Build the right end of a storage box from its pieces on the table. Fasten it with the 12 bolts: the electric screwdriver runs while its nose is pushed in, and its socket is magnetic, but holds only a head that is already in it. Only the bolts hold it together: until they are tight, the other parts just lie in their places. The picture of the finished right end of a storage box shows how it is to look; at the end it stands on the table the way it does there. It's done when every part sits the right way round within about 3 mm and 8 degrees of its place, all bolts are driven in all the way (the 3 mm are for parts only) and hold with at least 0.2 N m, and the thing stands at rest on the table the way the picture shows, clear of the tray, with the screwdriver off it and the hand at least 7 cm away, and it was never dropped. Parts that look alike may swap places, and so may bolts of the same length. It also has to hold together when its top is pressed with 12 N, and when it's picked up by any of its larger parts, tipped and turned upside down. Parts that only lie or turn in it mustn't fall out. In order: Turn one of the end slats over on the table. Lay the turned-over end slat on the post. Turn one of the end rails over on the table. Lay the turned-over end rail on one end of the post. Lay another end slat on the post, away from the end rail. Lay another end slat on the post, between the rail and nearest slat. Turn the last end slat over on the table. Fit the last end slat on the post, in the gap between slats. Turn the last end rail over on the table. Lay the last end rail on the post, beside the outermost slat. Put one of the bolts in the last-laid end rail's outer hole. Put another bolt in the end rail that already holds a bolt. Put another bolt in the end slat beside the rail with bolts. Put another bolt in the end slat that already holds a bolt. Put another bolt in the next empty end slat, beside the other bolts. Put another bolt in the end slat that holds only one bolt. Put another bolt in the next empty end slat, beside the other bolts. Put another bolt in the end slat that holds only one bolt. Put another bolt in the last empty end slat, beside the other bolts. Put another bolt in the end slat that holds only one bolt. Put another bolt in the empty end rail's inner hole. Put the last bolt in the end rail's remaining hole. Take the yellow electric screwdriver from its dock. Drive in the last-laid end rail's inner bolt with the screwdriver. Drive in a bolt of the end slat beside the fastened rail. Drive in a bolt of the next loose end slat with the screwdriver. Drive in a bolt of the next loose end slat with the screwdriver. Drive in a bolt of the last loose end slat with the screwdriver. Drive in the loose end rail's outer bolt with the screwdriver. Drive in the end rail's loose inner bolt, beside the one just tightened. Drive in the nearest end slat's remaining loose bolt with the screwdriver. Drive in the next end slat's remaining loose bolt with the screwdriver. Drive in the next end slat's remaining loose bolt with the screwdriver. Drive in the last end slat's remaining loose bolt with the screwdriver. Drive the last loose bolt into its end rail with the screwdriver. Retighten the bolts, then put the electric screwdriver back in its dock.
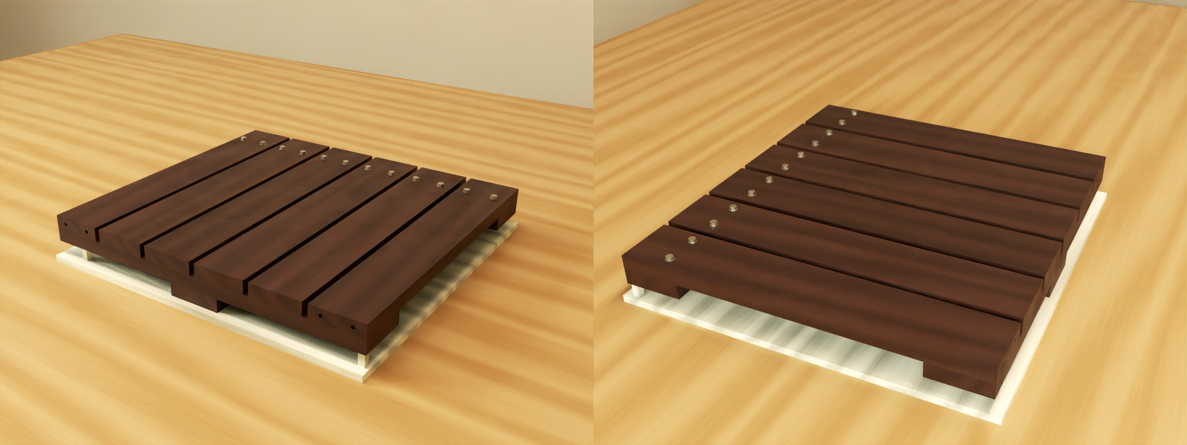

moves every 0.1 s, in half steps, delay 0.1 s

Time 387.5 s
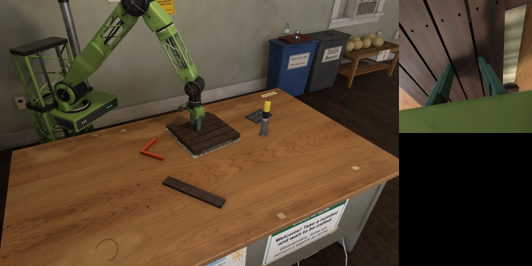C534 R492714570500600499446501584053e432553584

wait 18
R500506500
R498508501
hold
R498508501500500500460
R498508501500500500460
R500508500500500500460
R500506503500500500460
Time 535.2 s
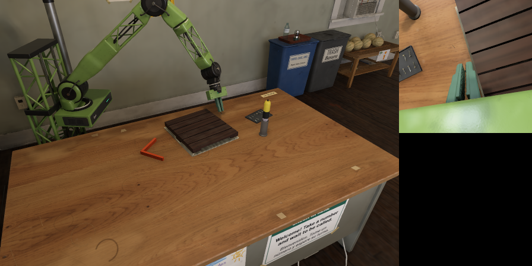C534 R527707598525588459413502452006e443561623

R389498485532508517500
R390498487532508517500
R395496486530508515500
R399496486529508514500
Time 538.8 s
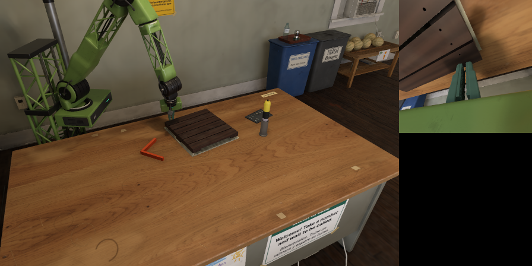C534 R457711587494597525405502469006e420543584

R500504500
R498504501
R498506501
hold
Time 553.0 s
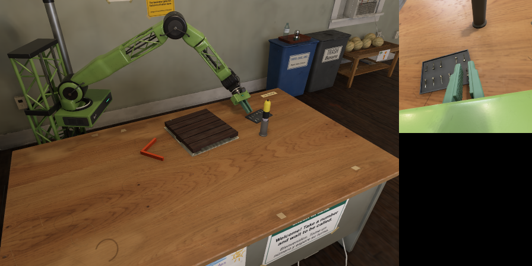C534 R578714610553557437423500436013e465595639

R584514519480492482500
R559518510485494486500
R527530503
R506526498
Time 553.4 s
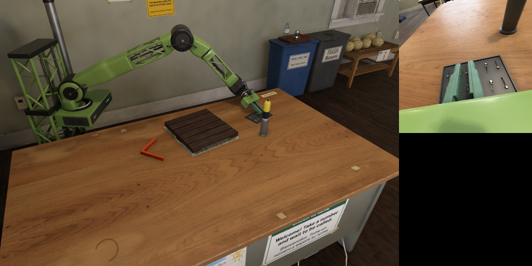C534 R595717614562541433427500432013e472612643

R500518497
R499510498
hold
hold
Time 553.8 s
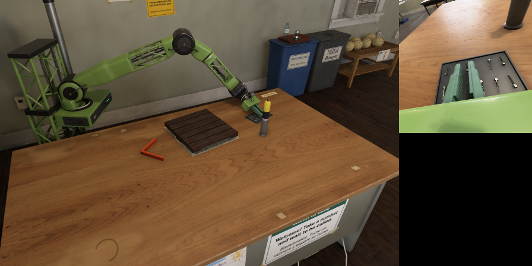C534 R596721614563539433427500431013e474616644

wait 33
R500502500500500500493
R500502500500500500493
R500502500500500500494
hold
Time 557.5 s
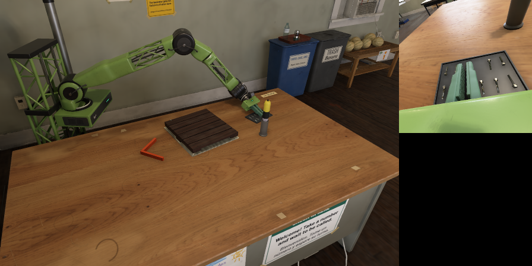C534 R596721614563539433427500431006e474616644

hold
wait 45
R500492500
R499470498501500502500
R485450493505502504500
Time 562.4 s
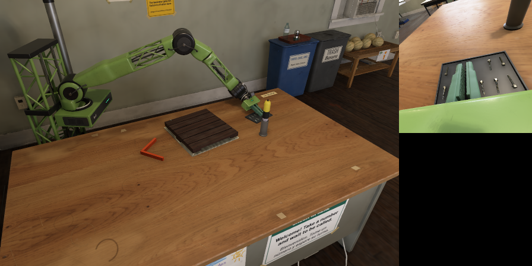C534 R596720614563539433427500431006e474616644

R457442484510504507500
R429452476516506513500
R405472474523508518500
R394492475525510522500
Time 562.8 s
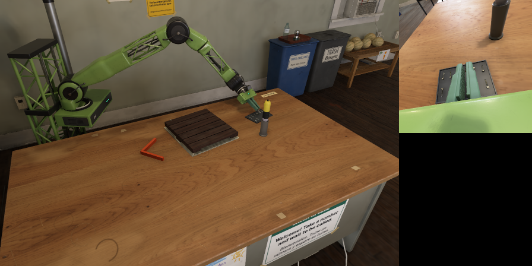C534 R585709610558549435425501434006e467600640

R391498474525510522500
R390500473528510522500
R388500469528510522500
R389498471528510519500
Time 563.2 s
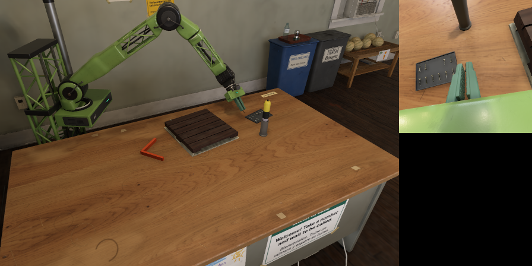C534 R561708604545569443421502439006e457581634

R391500474528510519500
R391498474528510519500
R391498474528508519500
R391498474530508518500
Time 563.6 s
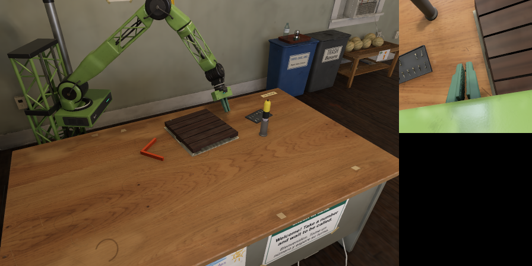C534 R537708599532584456417503445006e447565625

R392498476530510518500
R395496476530510518500
R400496480529510516500
R404494482528508515500
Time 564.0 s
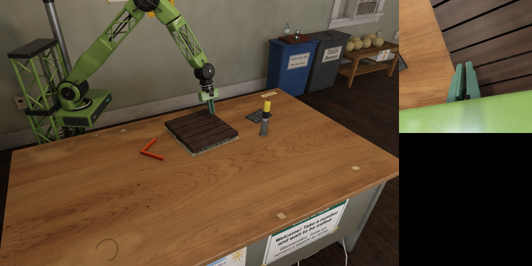C534 R514707593519595474413504451006e436554614

R408494481528508515500
R409492479529508514500
R406492478529508514500
R403490478529508514500
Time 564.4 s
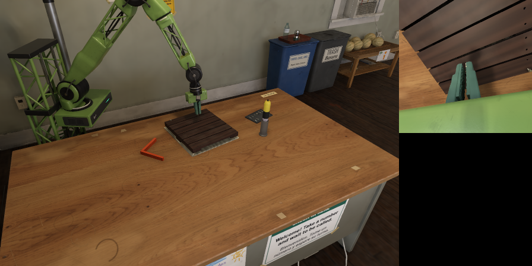C534 R493705589509599493409505458006e427546603

R399490478531508512500
R395492479531508512500
R400498480530508511500
R414510482527508510500
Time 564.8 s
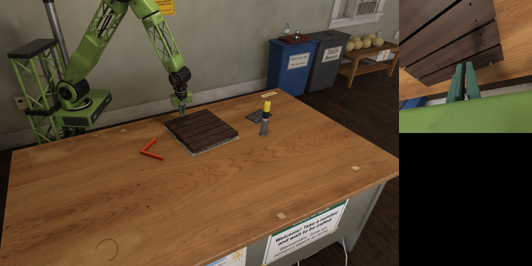C534 R471703584501599514407506465006e418540591

R443524489520506508500
R474532494
R492526499
R498510501501500502500
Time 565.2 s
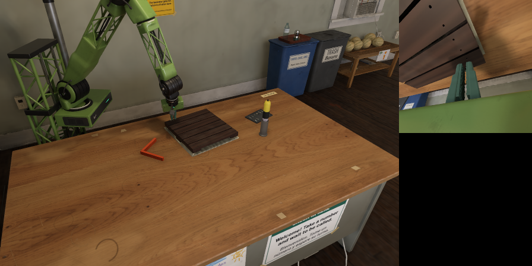C534 R461709582497597526405506469006e417542582

hold
hold
hold
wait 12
R499504498
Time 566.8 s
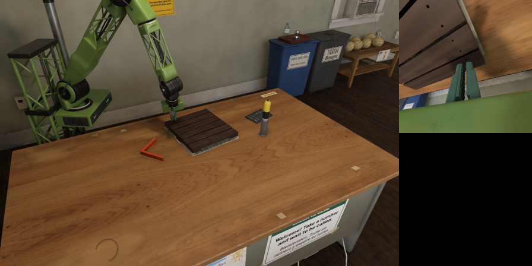C534 R461709582497596526405505469006e418543581

R499508498
R499510498
R499508498
R499508498
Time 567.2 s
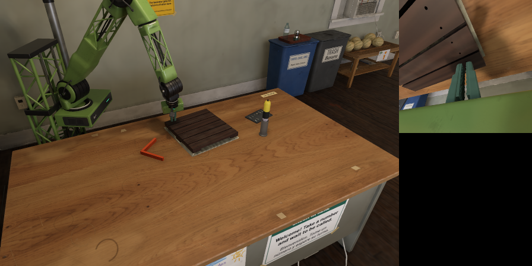C534 R461711582497596526405505469006e419544581

R500506500
R500504500
R500504500
R500506500
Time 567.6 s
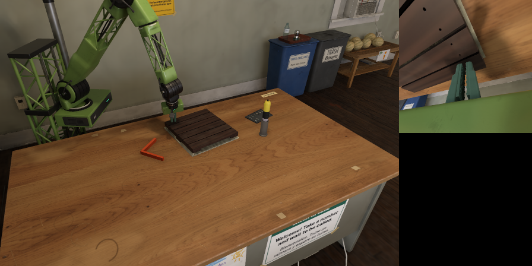C534 R461712582497596526405505469006e420544580

R500506500
R500506500
R501506502
R503508500
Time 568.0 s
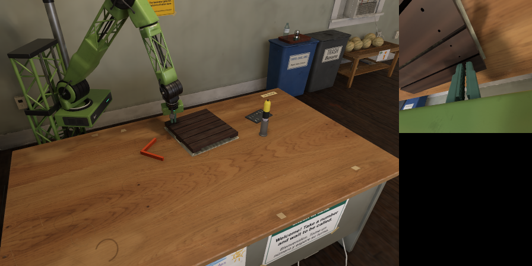C534 R461713582497596526405505469006e421545580

R502508499
R502508499
R500506500
R500504500
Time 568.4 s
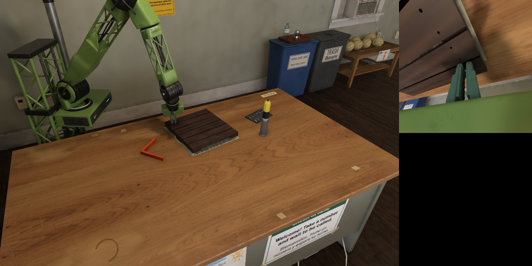C534 R461715582497596526405505469006e422546579

R500504500
R500506500
R500506500
R500500500
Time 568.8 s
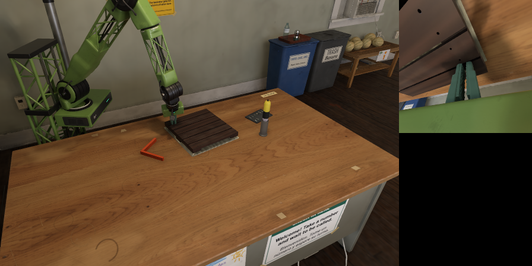C534 R461715582497596526405505469007e423547579

R500498500
hold
hold
hold
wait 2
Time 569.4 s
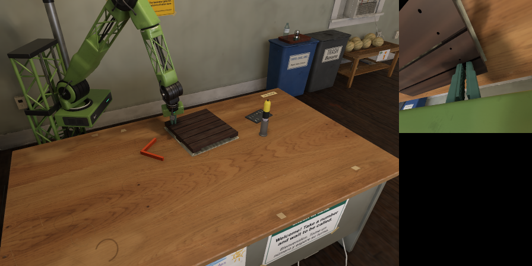C534 R461715582497596526405505469006e423547579

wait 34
R500500500500500500506
hold
hold
hold
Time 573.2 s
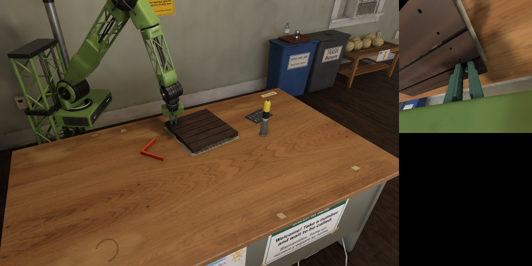C534 R461715582497596526405505469013e423547579

R500492500
R500472497
R513458501496498498500
R539460509488496496500
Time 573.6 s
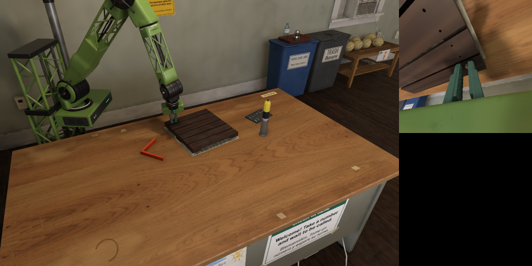C534 R461711581497597526405506469013e421545580

R564474518481494494500
R582494523474492491500
R595508523473490490500
R601512522473490490500
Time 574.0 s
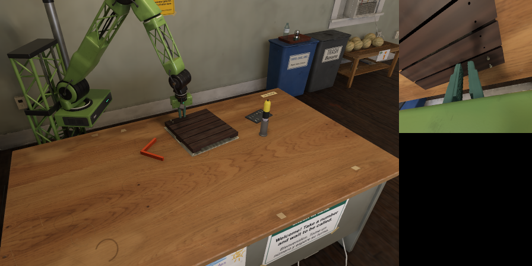C534 R476707585501599510407505463013e420542590

R600510520472492488500
R599510523472492488500
R599512523474490487500
R598512521474490487500
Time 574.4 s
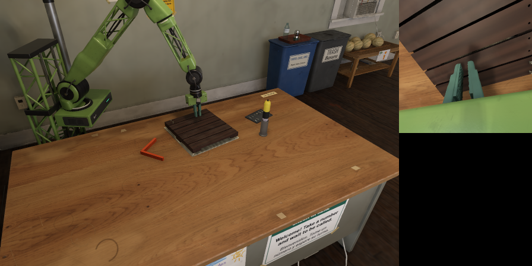C534 R498709590509599491411504455013e430548602

R598510524472492485500
R599510526472492485500
R602508526474490484500
R604508527474490484500
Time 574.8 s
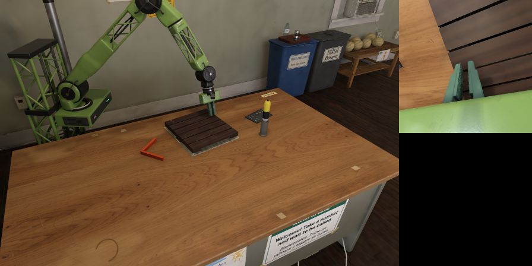C534 R520711595520594473414503449013e439556613

R604506527473490482500
R603508525473490482500
R601506524473490482500
R601506524473490482500
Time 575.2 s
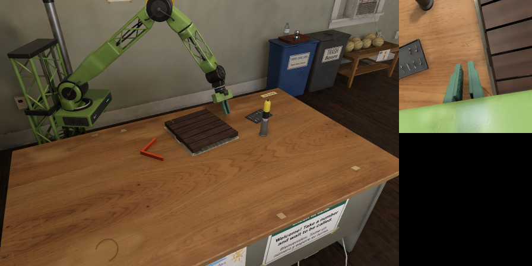C534 R543712601533584457419502442013e448567624

R602506526475490481500
R603506525475490481500
R602504526473490480500
R603504528475490478500
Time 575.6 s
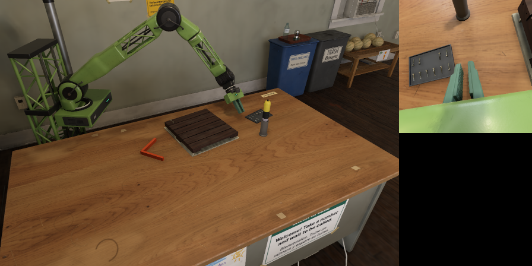C534 R565713607546570446423501436013e458581632

R602504530476490480500
R600506527476490480500
R596506525477492477500
R589510525478492479500
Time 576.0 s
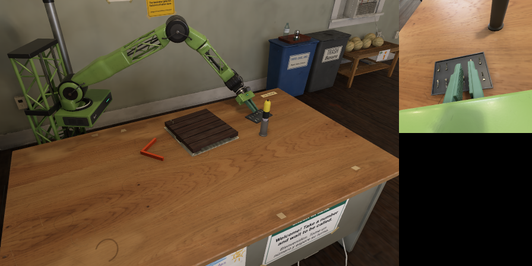C534 R587714614559552439428500431013e467598640

R575516523481492484500
R544528513490494490500
R515534504
R502526499
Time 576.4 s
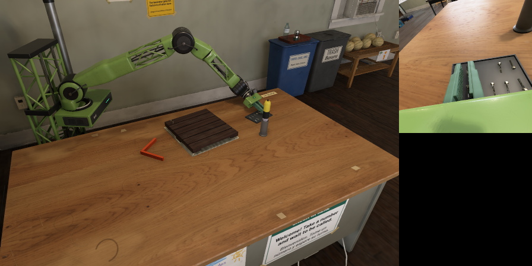C534 R600718618567540437431500427013e473614644

R500518497
hold
hold
hold
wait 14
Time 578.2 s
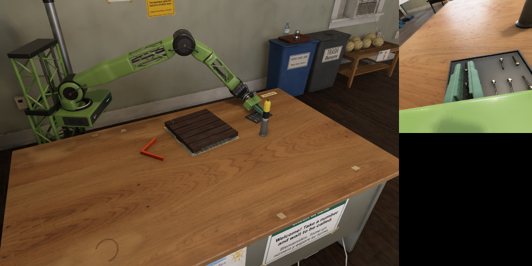C534 R600721618567539437431500427012e474617644

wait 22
R500502500500500500488
hold
hold
hold
R500498500
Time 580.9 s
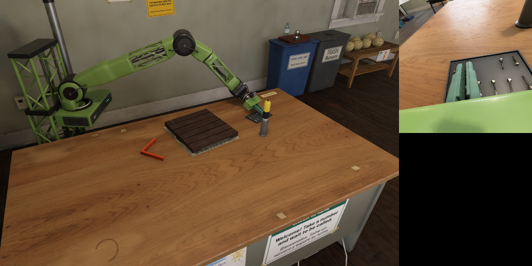C534 R600721618567539437431500427006e474618644

R500482500
R499460498
R476446490505502507500
R450448481511504512500
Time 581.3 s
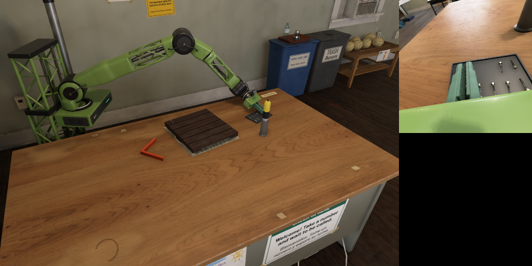C534 R600717618567539437432500427006e473614644

R427460476516504516500
R412486472519504521500
R405498469522504524500
R401500467523506523500
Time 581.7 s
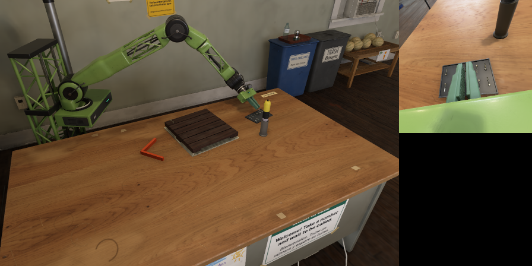C534 R585709613561553440430500429006e465595639

R398500467523506523500
R398500467523506523500
R398498467523506523500
R398500467523506523500
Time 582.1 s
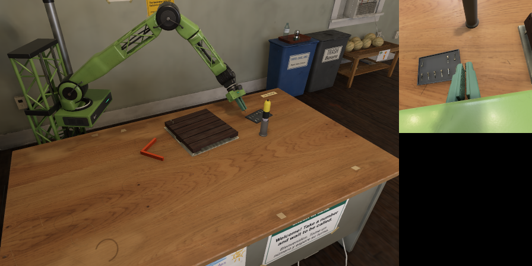C534 R563709606549571449427501431006e456578631

R398500470525506522500
R398498470525506522500
R399494471525504522500
R399494471525504522500
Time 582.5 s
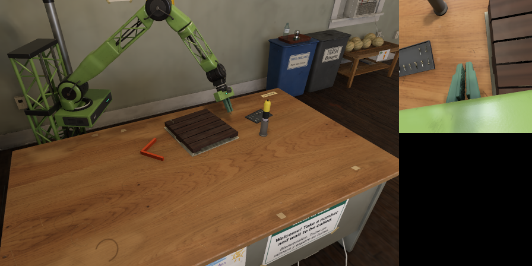C534 R541708599535585461424501434006e446565622

R400496470525504522500
R402498469525506522500
R400498470525506522500
R399496468525504522500
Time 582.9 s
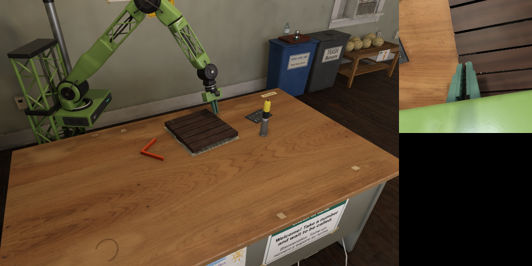C534 R520707592521595476422501437006e437554611

R400494470525504522500
R402492472527504520500
R401490474525504519500
R397490472525506519500
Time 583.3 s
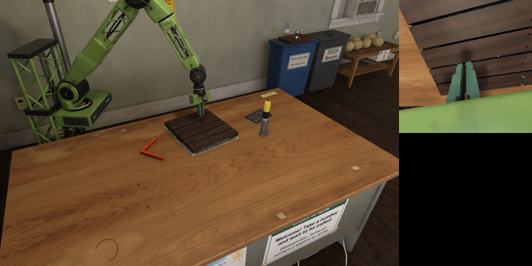C534 R498705586506600493420501440006e429548600

R400492473527506520500
R405490469527504520500
R414500472524504517500
R425512477520504515500
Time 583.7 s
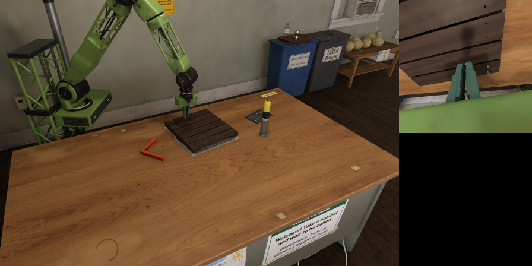C534 R476703579493599512418501443006e421543588

R451526486513502511500
R478532493506500505500
R493524500
hold
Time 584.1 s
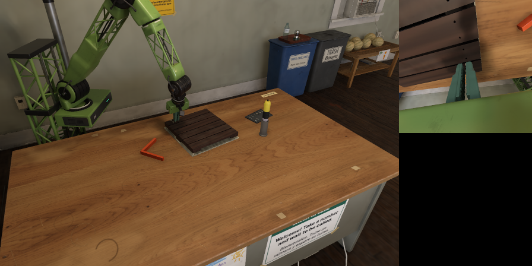C534 R465708576486596523417501445006e421546580

hold
R502500499
hold
hold
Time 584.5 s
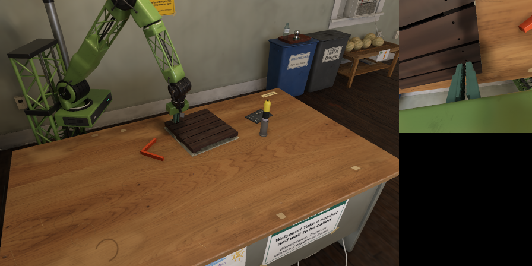C534 R465709576486596523417501445006e422546580

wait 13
R498504501
R496510501
R497510502
R497508502
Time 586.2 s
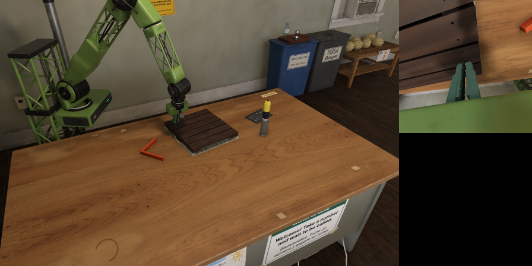C534 R464710576486596523417501445006e423547580

R498508501
R500506500
R498504501
R498504501
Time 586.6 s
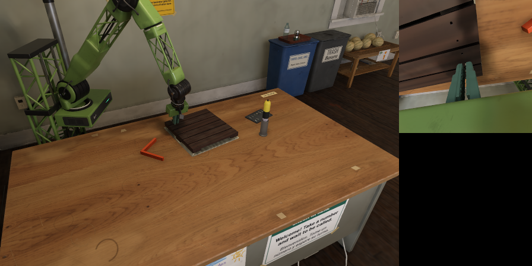C534 R464712576486596523417501445006e424548579

R500506500
hold
R500500500
hold
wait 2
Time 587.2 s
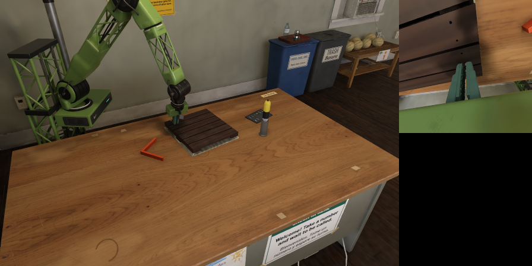C534 R464712577486596523417501445006e424548579

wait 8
R499502498
R499504498
R500506500
R500500500
hold
hold
